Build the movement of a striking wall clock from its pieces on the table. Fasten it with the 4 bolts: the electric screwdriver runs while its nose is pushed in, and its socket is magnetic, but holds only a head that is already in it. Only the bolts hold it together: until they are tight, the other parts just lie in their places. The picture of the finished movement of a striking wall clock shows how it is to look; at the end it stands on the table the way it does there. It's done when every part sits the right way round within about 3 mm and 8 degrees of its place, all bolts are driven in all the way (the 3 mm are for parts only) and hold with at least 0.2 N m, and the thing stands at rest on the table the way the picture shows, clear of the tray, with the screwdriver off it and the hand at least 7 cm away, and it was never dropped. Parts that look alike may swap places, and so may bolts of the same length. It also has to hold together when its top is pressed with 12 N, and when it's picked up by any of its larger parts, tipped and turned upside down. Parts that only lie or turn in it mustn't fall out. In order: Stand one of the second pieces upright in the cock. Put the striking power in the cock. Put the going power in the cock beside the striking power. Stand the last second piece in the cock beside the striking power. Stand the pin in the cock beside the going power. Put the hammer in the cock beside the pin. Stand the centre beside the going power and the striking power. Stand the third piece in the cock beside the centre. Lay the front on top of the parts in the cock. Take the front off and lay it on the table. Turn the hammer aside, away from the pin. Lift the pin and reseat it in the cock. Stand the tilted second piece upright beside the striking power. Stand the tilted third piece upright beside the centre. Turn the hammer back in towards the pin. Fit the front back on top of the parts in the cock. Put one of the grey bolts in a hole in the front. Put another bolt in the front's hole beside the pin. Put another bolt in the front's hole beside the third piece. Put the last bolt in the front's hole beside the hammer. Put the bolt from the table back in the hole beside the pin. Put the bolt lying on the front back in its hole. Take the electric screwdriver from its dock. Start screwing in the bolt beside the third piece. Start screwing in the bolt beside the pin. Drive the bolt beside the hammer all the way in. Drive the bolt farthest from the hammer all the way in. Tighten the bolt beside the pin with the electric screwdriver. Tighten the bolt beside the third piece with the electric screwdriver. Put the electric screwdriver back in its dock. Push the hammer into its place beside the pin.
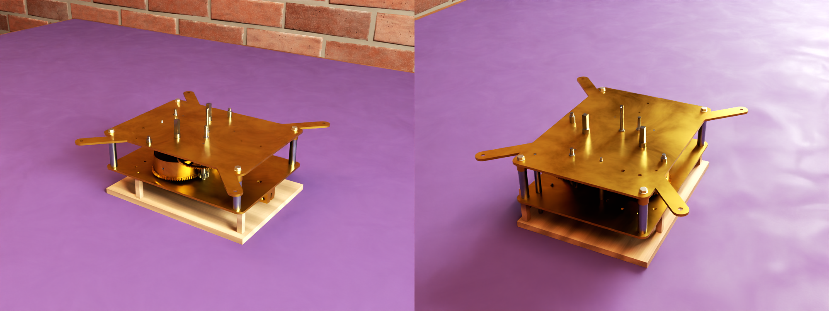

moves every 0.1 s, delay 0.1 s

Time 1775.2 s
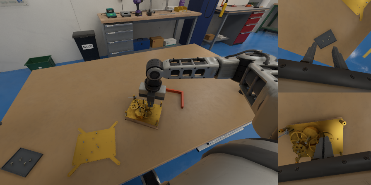C545 R515605331501600503598499478002e585542318 L392576282500600500556500417042e375536214 E475545

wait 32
R500501500500499500500
R500501499500496500500
R500501499500492500500
R500501499500491500500
R500501500500491500500
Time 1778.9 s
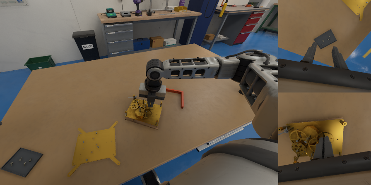C545 R515605330501600504599500484002e585542318 L392576282500600500556500417042e375536214 E475545

R500501500500493500500
R500501500499495500500
hold
R500501500500499500500
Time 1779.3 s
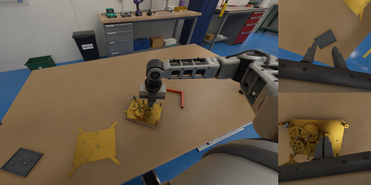C545 R515605330501600503600499494002e585542318 L392576282500600500556500417042e375536214 E475545

hold
hold
hold
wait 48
R500501500500503500500
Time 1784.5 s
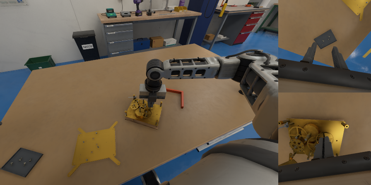C545 R515605330501600504600499495002e585542318 L392576282500600500556500417042e375536214 E475545

R500501501500508500500
R500501501500510500500
R500501501501510500500
R500501501501507501500
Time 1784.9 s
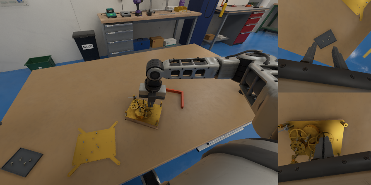C545 R515605330501600503599499486002e585542318 L392576282500600500556500417042e375536214 E475545

hold
R500501501500501500500
hold
hold
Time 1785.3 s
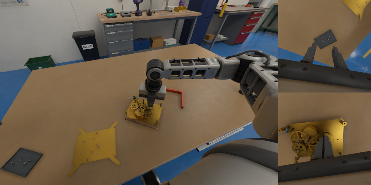C545 R515605331501600504598500480002e585542318 L392576282500600500556500417042e375536214 E475545

hold
hold
hold
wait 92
R500501500499504500500
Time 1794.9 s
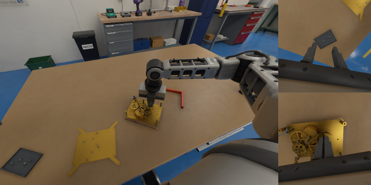C545 R515605331501600504598500480002e585542318 L392576282500600500556500417042e375536214 E475545

R500501501498510500500
R500501500498511500500
R500501500
R500501500500502500500
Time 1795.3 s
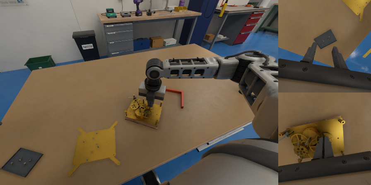C545 R515605331501600502595499469002e585543318 L392576282500600500556500417042e375536214 E475545

hold
hold
hold
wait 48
R499501500
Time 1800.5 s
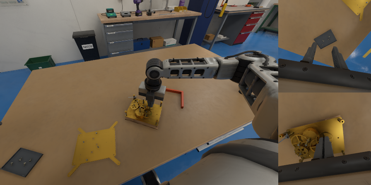C545 R515605331501600502595499468002e585543318 L392576282500600500556500417042e375536214 E475545

hold
R499500500
R499500500500500501500
hold
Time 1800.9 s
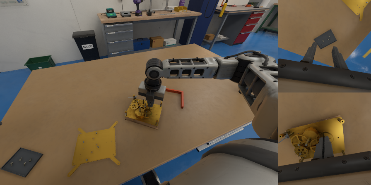C545 R515605331502600502595499468002e585543318 L392576282500600500556500417042e375536214 E475545

hold
hold
hold
hold
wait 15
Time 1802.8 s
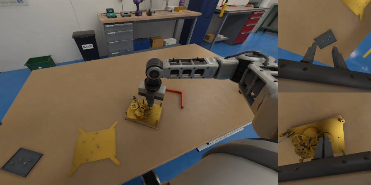C545 R515605331501600502595500468002e585543318 L392576282500600500556500417042e375536214 E475545

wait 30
R499500500500501500500
R500501500500505500500
R500501500500508500500e500497501
R500501500500509501500
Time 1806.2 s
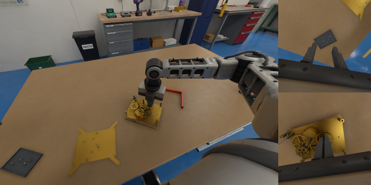C545 R514605331501600502593500463002e585543318 L392576282500600500556500417042e375536214 E475545

R499500501500509501500
R499500501500509500500
R499500500500509500500
R499501500501509501500
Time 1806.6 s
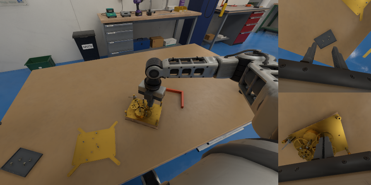C545 R514605331502600501587499451002e584542318 L392575282500600500556500417042e375536214 E475545

R500501500501508501500
hold
hold
hold
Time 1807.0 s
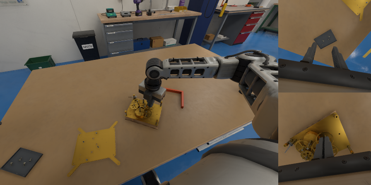C545 R514605331501600502582500443002e585542318 L392575282500600500556500417042e375536214 E475545

R500501500500500500500
hold
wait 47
R499501501500501500500
R500501501500504500500
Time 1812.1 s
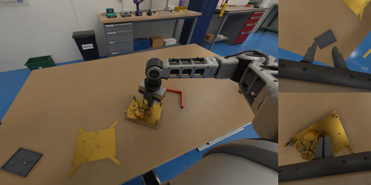C545 R514605331501600502582500443002e585542318 L392575282500600500556500417042e375536214 E475545

R500501501500507501500
R500501500500508501500
R500501500500508500500
R500501500500508500500
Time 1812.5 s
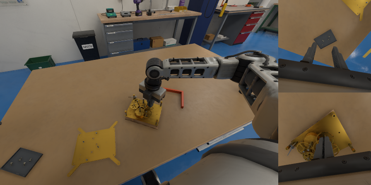C545 R514605331501600502576500435002e585543318 L392575282500600500556500417042e375536214 E475545

R500501500500508500500
R501501500500508500500
R501501501500507500500
hold
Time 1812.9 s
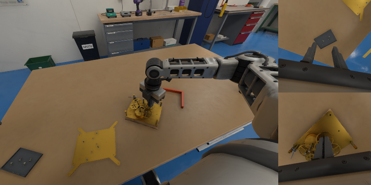C545 R515605331501600501567500426002e585543318 L392575282500600500556500417042e375536214 E475545

hold
hold
R500501500501500500500
hold
hold
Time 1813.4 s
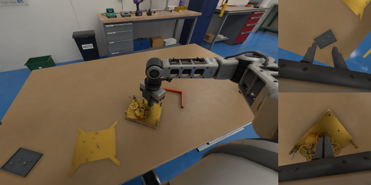C545 R515605331501600502566500425002e585543318 L392575282500600500556500417042e375536214 E475545

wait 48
R500500501
R500499501
R501498501
R502497501
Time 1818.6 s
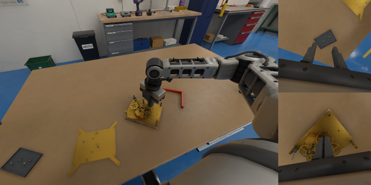C545 R515605331501600502566500425002e585543318 L392575282500600500556500417042e375536214 E475545

R502495501
R501492500
R501487500
R500481500
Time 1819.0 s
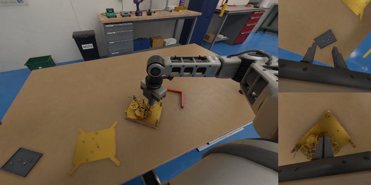C545 R515602331501600502566501425002e586542317 L392575282500600500556500417042e375536214 E475545

R501479500
R501480500
R501486500
R500495500
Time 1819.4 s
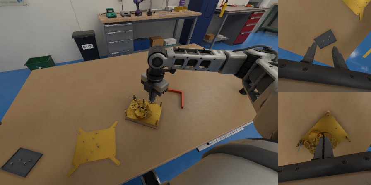C545 R516593331501600502566501425002e586539318 L392575282500600500556500417042e375536214 E475545

hold
hold
hold
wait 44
R500495500
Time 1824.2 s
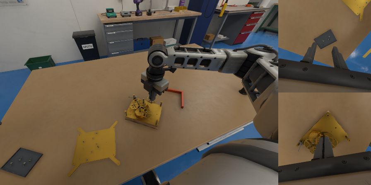C545 R516593331501600502566501425002e586539318 L392575282500600500556500417042e375536214 E475545

R501485500
R501478500e500488501
R500477500
R500483500
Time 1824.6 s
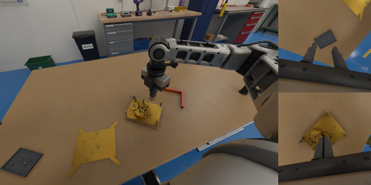C545 R516587331501600502566501425002e586537318 L392576282500600500556500417042e375536214 E475545

R500492500
hold
hold
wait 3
R502500499 L501500502 B497500492
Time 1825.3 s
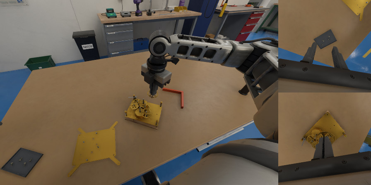C545 R516583331501600502566501425002e586535318 L392576282500600500556500417042e375536214 E475545

R509500498500502500500 L505500508500502500500 B490500476
R519500497500505500500 L512499518500505500500 B481501459
R526500496500507500500 L517498523500506500500 B475501446
R525499496500506500500 L516499522500506500500 B473501440
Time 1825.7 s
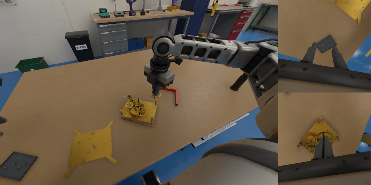C545 R520583330502600502563500423002e590535316 L395576286500600500553500415042e376536218 E475545

R517499498500504500500 L511500515500504501500 B475501442
R505500499 L503501505 B479501451
R492500501500498500500 L494501494500499500500 B485501466
R480500503500495500500 L486501483500496499500 B493501485
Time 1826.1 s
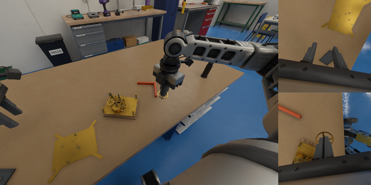C545 R527583329501600502558501419002e596534312 L399575293499600500548500412042e377537226 E475545

R474500504500494499500 L483501476500493499500
R475500504500494499500 L485501477500494500500
R485500502500496500500 L492500485500496500500
R495500501 L497499494
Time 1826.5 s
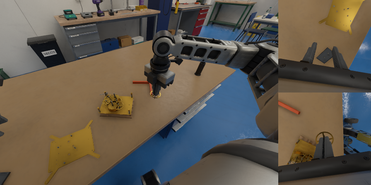C545 R518583331502600502565500424002e588535317 L393576284500600500554500416042e376537216 E475545

hold
hold
R499500500 L499500499
hold
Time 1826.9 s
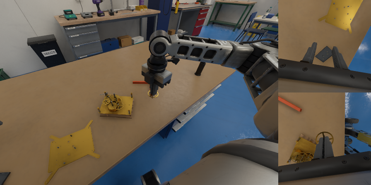C545 R516583331501600502566500425002e586535318 L392576282500600500556500417042e375536214 E475545

hold
hold
hold
L500500500500500500503
R505497505 L508502506500498500500
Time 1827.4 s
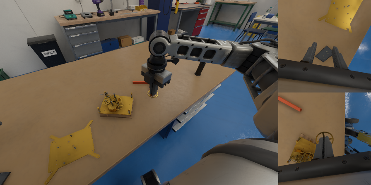C545 R516583331501600502566500424002e586536318 L392576282500600500556500417043e375536214 E475545

R512492513 L520505516500495500494
R519488521 L531508524500492500500
R525486527 L536509528500490499500
R524486526 L540510530500489499500
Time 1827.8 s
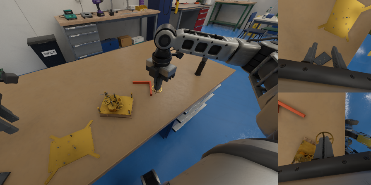C545 R522580338501600502566500425002e589534317 L402578290500600500563500422039e377538222 E475545

R519488520 L543510531500488500500
R512492512 L543510531500489500500
R505497505 L542510531500489499496e522504540
L543510531500489499500
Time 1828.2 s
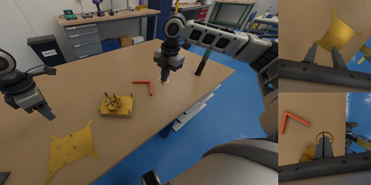C545 R529575345501600502566501424002e593532314 L420583303501600499575499434039e384542240 E475545

L545510531501489499496
L546510530501489500500
L545510530500489500500
L543510531500489499500
